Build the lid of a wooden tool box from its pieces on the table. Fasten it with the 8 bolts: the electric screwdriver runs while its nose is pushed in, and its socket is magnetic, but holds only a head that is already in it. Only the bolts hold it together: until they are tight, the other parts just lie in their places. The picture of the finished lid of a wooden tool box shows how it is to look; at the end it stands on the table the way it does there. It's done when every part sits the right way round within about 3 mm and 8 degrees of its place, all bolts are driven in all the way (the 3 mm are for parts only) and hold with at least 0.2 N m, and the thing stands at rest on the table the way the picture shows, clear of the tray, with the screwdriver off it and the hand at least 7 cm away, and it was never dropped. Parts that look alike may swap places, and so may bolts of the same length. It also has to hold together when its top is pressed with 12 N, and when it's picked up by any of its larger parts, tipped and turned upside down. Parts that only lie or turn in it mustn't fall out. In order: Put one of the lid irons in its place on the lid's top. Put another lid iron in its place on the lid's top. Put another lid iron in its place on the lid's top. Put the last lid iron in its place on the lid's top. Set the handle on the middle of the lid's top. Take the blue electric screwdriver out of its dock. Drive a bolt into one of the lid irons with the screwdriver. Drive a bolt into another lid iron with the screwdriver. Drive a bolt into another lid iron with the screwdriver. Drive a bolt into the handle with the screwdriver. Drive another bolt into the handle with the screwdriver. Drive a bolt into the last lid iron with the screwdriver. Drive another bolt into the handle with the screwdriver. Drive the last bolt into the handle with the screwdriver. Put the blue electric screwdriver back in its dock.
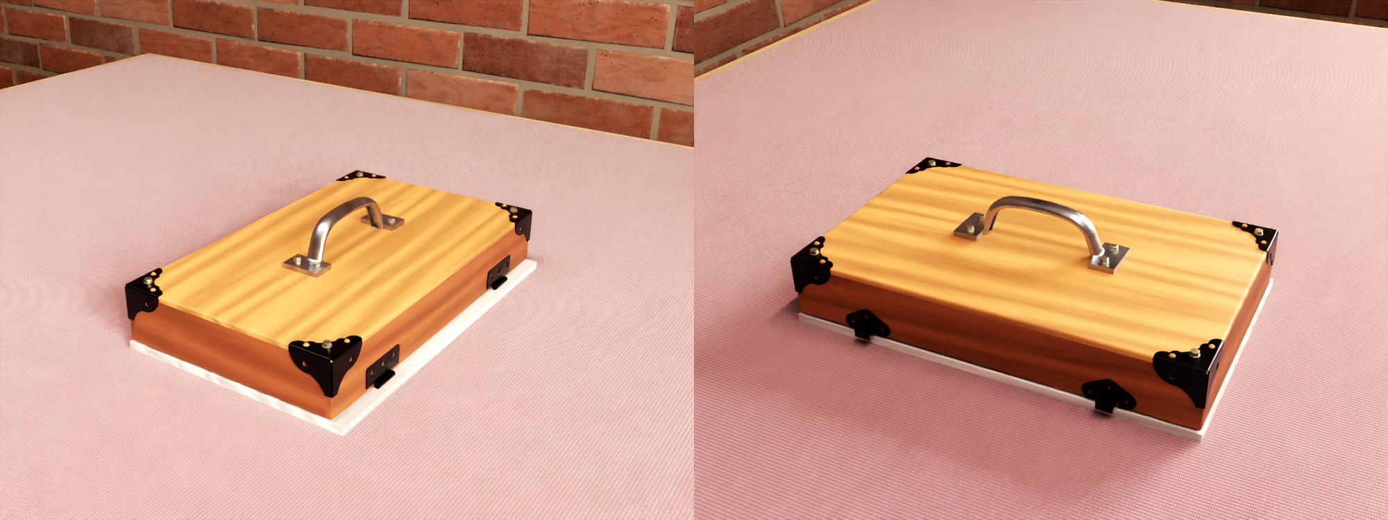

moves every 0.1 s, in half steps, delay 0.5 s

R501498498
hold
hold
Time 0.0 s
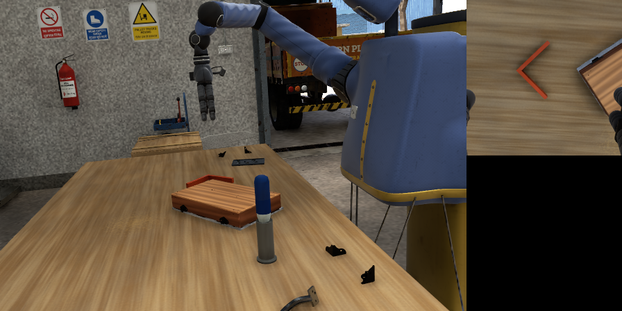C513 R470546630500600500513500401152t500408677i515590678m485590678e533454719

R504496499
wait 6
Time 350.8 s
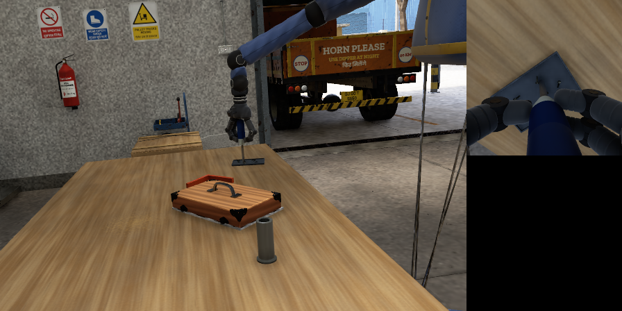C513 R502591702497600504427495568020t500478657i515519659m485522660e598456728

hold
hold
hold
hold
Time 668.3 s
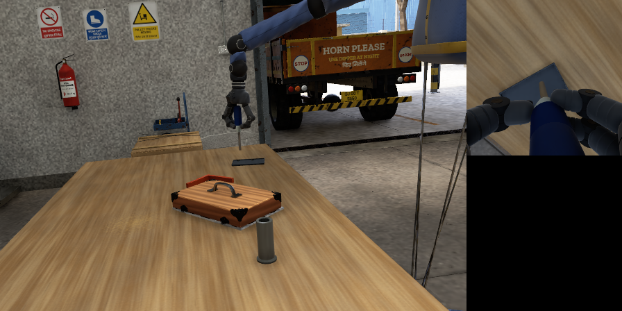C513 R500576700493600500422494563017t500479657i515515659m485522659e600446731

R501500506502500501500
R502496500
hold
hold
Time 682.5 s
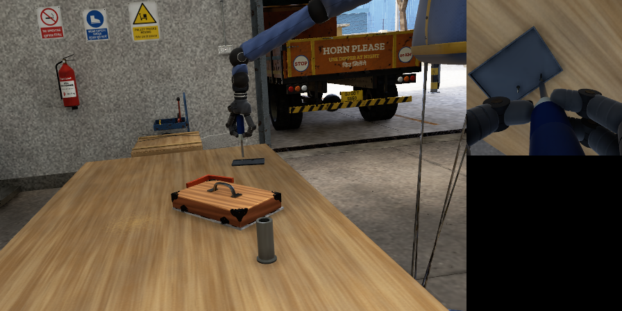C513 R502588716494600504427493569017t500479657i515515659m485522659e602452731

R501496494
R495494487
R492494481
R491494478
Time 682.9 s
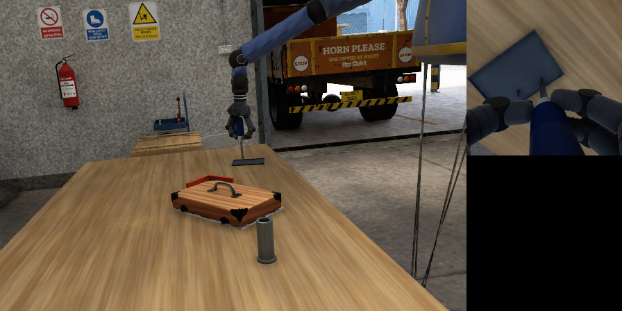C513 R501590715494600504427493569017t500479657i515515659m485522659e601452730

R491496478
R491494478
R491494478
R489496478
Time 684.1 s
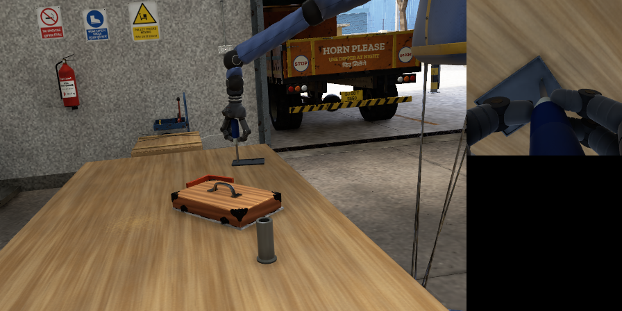C513 R495590704494600504427493568017t500479657i515515659m485522659e594454726

R494494483
R497492488
R501488494
R504484501
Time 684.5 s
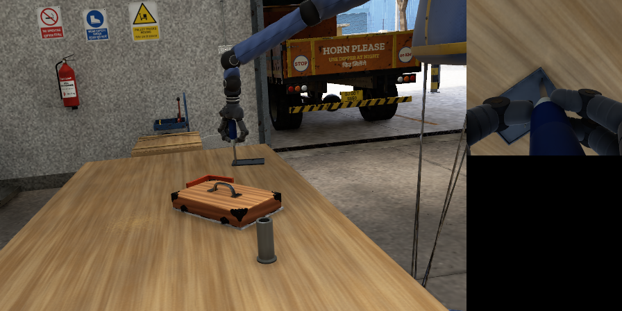C513 R493590700495600504427493569017t500479657i515515659m485522659e591454724

R508482506
R512484509
R512486509
hold
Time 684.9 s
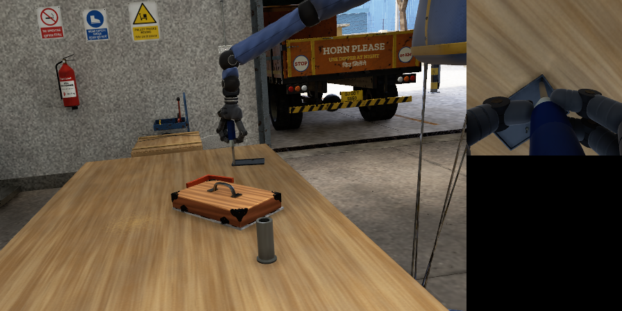C513 R491590697494600504427493568017t500479657i515515659m485522659e589455722

hold
hold
hold
R503494497
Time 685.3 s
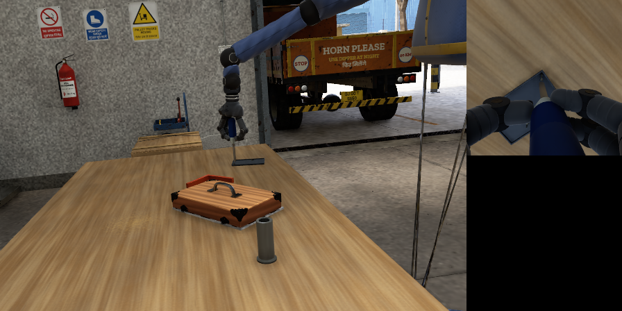C513 R493588699494600504427493569017t500479657i515515659m485522659e591454724

hold
hold
hold
hold
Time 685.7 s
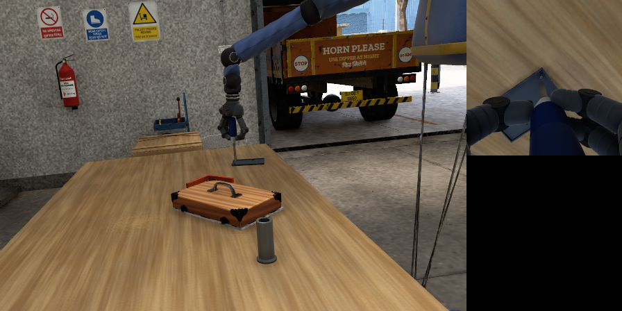C513 R493587700494600504427493569017t500479657i515515659m485522659e592453724

hold
hold
hold
hold
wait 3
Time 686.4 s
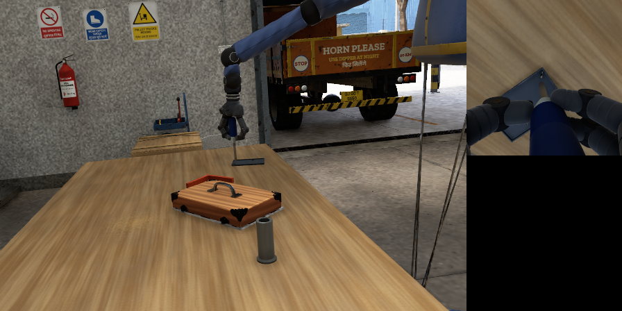C513 R493587700494600504427493569017t500479657i515515659m485522659e592453724

hold
R504494499499500502500
R507494503495498505500
R514496507490498511500e536500524
R522498513486496518500
R530500522479494525500
R535502527473492533500
R535504529470492538500
R535508529470492538500
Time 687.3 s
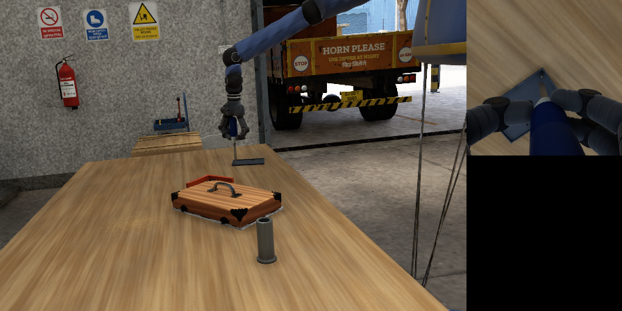C513 R494587700492600501427493568017t500479657i515515659m485522659e594453726

R533510527470492538500
R531514526470492540500
R529516526471492542500
R529522526471492542500e555538506
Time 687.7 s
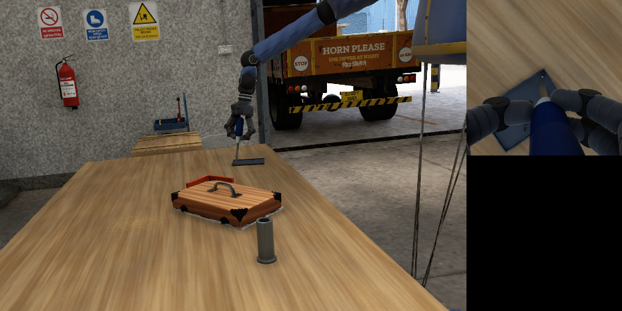C513 R499589704474595485426490566017t500479657i515515659m485522659e613454737

R526524525472494539500
R525526519474494537500
R520524516479496532500
R517522510483498524500
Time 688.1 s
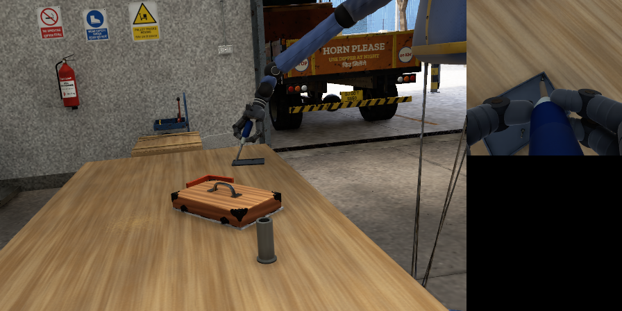C513 R505592709452580464425484564017t500479657i515515659m485522659e635458744

R512516506490498517500
R506508501i500495498
R503504497499500504500m500483491
R501498498
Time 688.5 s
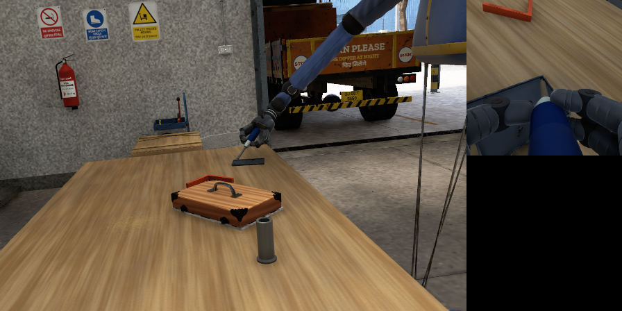C513 R509598714436556448427477564017t500479657i515515659m485522659e645467745

hold
hold
hold
hold
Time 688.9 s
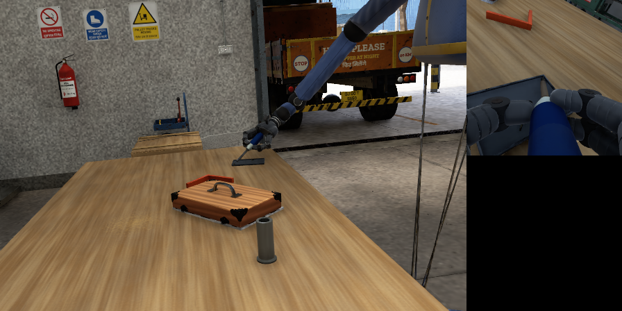C513 R511601715432546443428474565016t500479657i515515658m485522659e646475742

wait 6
Ri500496498
R501496498
R499498494
R496500493
R496500493
R497500495
R496500493
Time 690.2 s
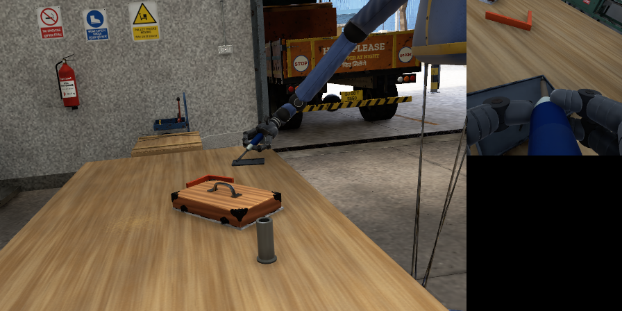C513 R511601715431546443429474565017t500479657i515515658m485522659e646476742

R496500493
hold
R499496496
R499496496
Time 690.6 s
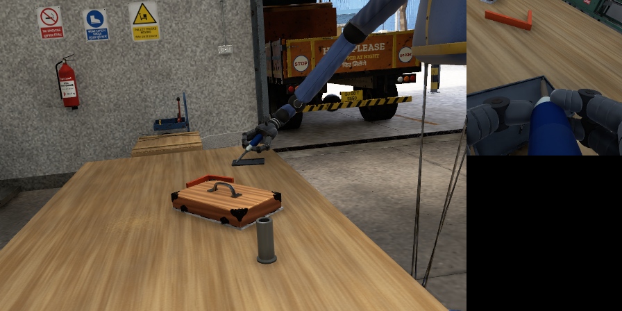C513 R510602714432546443429474565017t500479657i515515658m485522659e645477741

R499496494
hold
R499496496
R499494496t500513494
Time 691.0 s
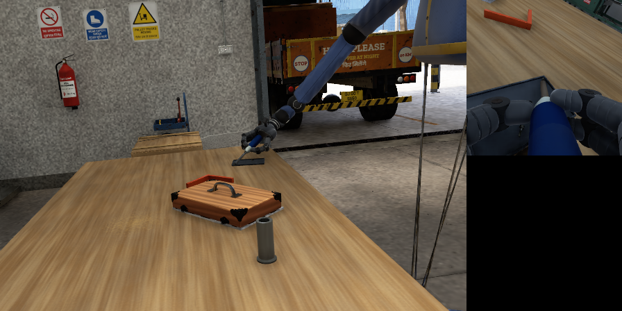C513 R509603714431546443429474565017t500479657i515515658m485522659e644478741

hold
hold
R501496498
hold
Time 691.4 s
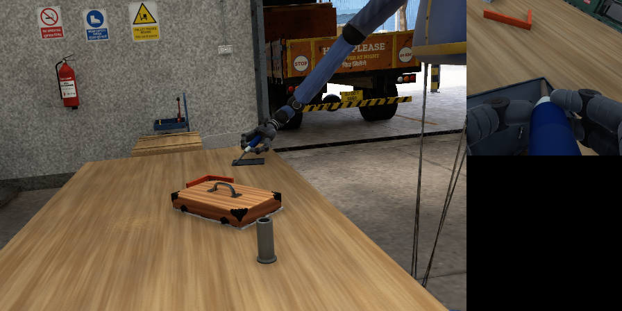C513 R508603713431546443429474565017t500479657i515515658m485522659e644479741

hold
hold
hold
hold
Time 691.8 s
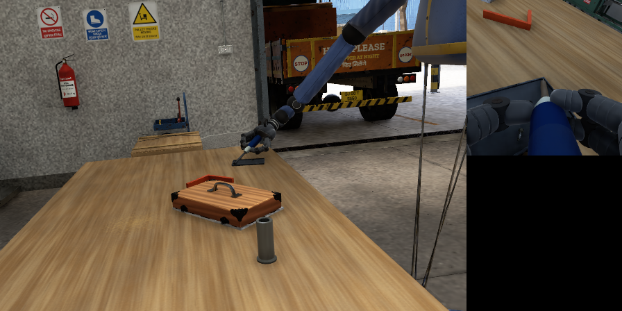C513 R508603713431546443429474565016t500479657i515515658m485522659e644479741

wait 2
R501494498500502498500
R501494498489508488500
R501494498479516478500
R501494498474518475500
R500494498473520473500i500496499
R500494498473520473500e495506495
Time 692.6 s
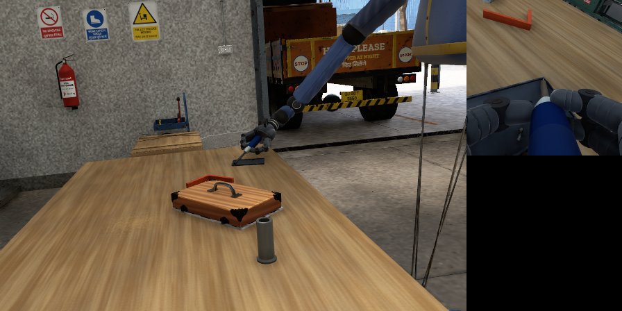C513 R508603713431546443429474565016t500479657i515515658m485522659e644479741

R501494498474518475500
R501494496484512483500
hold
hold
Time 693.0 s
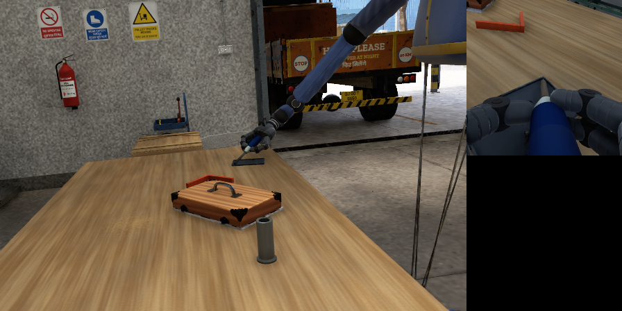C513 R508603713432547444433492574016t500479657i515515658m485522659e645479741

hold
hold
hold
Rt500512493
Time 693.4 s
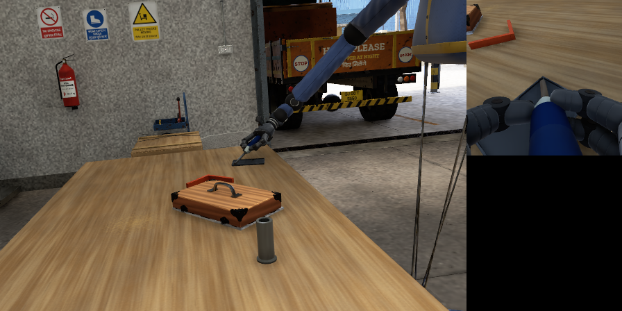C513 R508603713433548444444517581016t500480657i515515659m485522659e646479740

hold
hold
hold
hold
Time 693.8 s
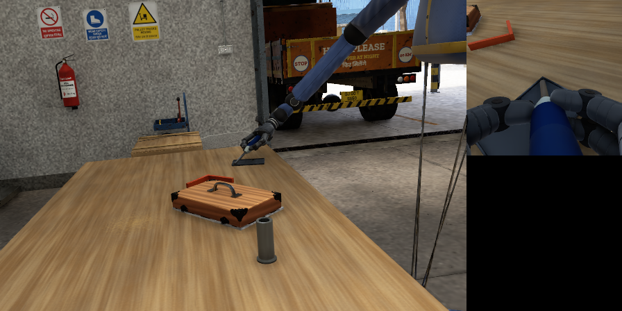C513 R508603712433548444444517581016t500480657i515515659m485522659e646479741

hold
hold
R502496500510494508500
R502496500521486520500
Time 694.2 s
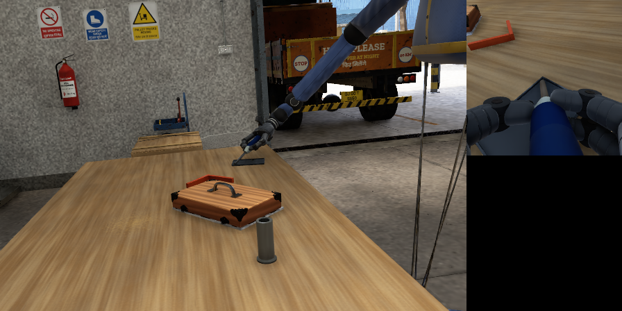C513 R508603712433548444444517581016t500480657i515515659m485522659e646479741

R501496498529480526500
R501496498531478528500
R501496498531478528500
R501498498531478528500
R501496498523486519500e483504496
hold
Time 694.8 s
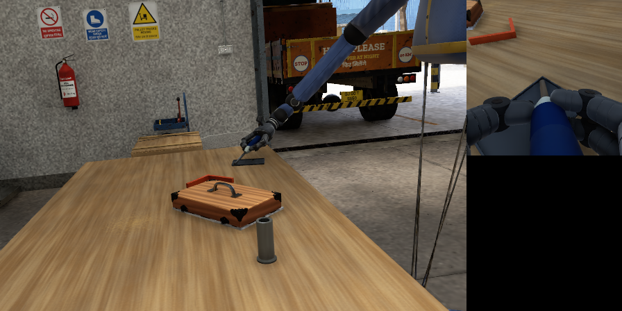C513 R508603713432548444439507579016t500480657i515515659m485522659e646479741

hold
hold
hold
hold
